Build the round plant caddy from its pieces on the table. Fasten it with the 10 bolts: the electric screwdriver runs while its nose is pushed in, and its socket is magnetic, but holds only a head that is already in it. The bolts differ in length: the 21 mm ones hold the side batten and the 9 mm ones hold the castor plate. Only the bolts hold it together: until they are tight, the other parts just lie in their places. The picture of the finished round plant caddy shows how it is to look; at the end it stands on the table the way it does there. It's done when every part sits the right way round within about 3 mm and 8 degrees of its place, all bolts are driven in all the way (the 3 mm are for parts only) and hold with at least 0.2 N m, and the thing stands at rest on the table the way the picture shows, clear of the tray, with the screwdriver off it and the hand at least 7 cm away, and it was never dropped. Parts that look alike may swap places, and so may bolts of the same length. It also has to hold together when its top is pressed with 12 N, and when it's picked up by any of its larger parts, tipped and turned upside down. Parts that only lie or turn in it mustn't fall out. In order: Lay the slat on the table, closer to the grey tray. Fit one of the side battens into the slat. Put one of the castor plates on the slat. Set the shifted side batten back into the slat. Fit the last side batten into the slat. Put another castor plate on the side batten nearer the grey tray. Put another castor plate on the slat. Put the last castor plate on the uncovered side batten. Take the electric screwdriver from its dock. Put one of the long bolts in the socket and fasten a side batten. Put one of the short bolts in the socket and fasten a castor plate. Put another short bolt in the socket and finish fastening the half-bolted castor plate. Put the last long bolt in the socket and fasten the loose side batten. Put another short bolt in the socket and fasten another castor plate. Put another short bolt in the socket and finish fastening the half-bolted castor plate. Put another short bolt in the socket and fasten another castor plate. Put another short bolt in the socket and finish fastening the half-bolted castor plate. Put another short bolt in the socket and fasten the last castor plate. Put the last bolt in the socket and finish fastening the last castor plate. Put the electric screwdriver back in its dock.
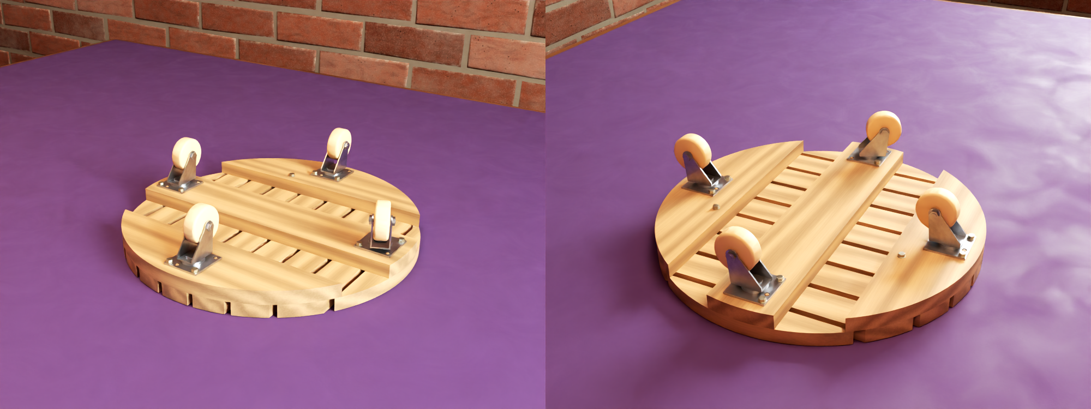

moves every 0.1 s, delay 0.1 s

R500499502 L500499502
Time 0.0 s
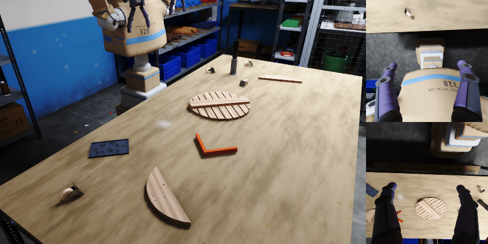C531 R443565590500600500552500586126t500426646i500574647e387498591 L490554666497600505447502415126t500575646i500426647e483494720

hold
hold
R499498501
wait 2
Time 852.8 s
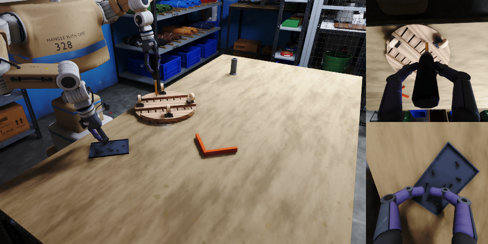C531 R419647458515598517574500433008t500487630i500512631e359566432 L464606558519597486553502585026t500520645i500478645e465517613

hold
hold
hold
L499499501
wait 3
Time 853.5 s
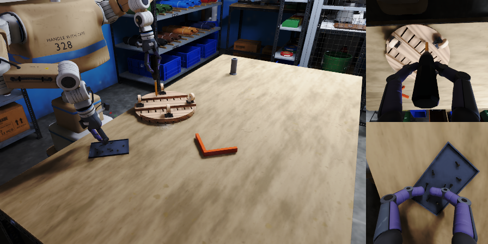C531 R418647458515598517574500433008t500487630i500512631e359566432 L464606558519597486553502585026t500520645i500478645e465517613

hold
hold
hold
hold
L499498501
hold
hold
hold
hold
hold
hold
L499499501
hold
L499499500
hold
hold
L499499501
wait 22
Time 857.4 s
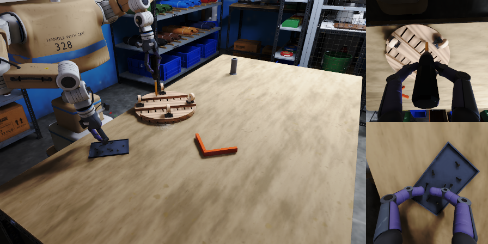C531 R418647458515598517574500433008t500487630i500512631e359566432 L464607558519597486553502585026t500520644i500478645e465517613

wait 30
L499500501
L499502501
L499502501
L499502501
L499502501
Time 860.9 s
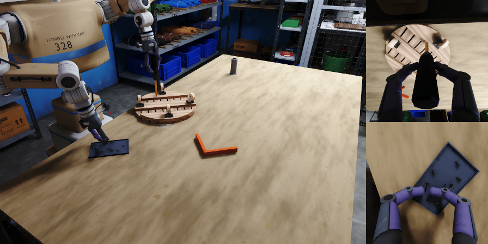C531 R418647458515598517574500433008t500487630i500512631e359566432 L464607558519597486553502585026t500520644i500478645e465518613

L499502501
hold
hold
hold
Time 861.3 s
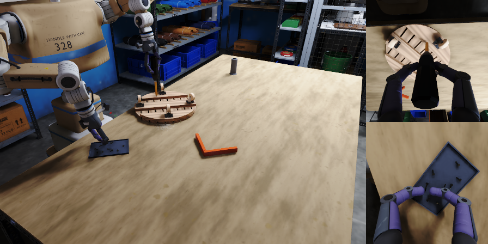C531 R418647458515598517574500433008t500487630i500512631e359566432 L464607558519597486553502585026t500520644i500478645e465518612

hold
Le506516499
hold
L500502501
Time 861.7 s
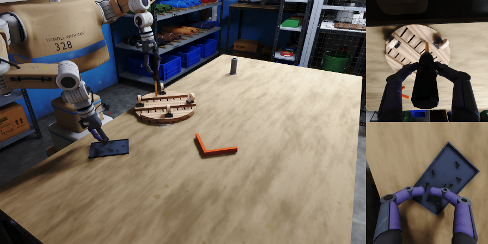C531 R418647458515598517574500433008t500487630i500512631e359566432 L463607558519597486553502585025t500520644i500478645e466520613

hold
hold
hold
L499502502
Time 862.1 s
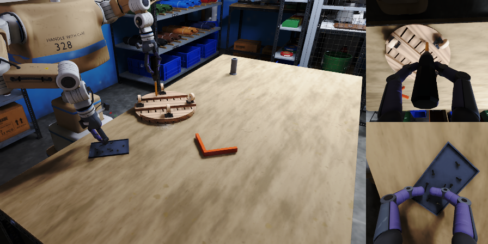C531 R418647458515598517574500433008t500487630i500512631e359566432 L464608558519597486553502585025t500520644i500478645e467522613

hold
Lt500470485
hold
hold
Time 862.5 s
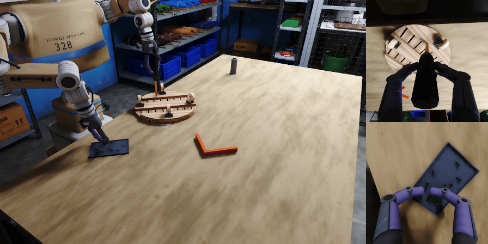C531 R418647458515598517574500433008t500487630i500512631e359566432 L464608558519597486553502585026t500520644i500478645e467522613

L500502501
hold
hold
hold
